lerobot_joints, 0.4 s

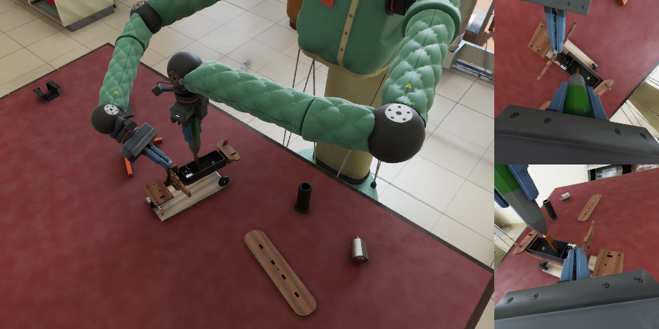R joints 54 46 -65 91 -54 67 -79, 774 -135 138, -22 86 -46, 97 25 0, 3. L joints 88 21 -92 104 -94 87 5, 700 -91 231, 1 0 -100, -98 -21 -1, 33. Torso joints 703. Camera 1254 582 1057, -51 -44 -74, -65 76 0
{"right_j1.pos": 54.4, "right_j2.pos": 45.6, "right_j3.pos": -64.9, "right_j4.pos": 90.7, "right_j5.pos": -53.9, "right_j6.pos": 66.8, "right_j7.pos": -79.3, "right_grip.pos": 2, "left_j1.pos": 87.7, "left_j2.pos": 21.0, "left_j3.pos": -92.2, "left_j4.pos": 103.7, "left_j5.pos": -93.8, "left_j6.pos": 87.2, "left_j7.pos": 5.0, "left_grip.pos": 30, "t1.pos": 702.6}

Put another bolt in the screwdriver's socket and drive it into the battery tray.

{"right_j1.pos": 54.5, "right_j2.pos": 45.6, "right_j3.pos": -65.0, "right_j4.pos": 90.7, "right_j5.pos": -54.1, "right_j6.pos": 66.9, "right_j7.pos": -79.2, "right_grip.pos": 0, "left_j1.pos": 87.4, "left_j2.pos": 21.1, "left_j3.pos": -92.4, "left_j4.pos": 103.7, "left_j5.pos": -94.1, "left_j6.pos": 87.0, "left_j7.pos": 5.0, "left_grip.pos": 18, "t1.pos": 702.2}
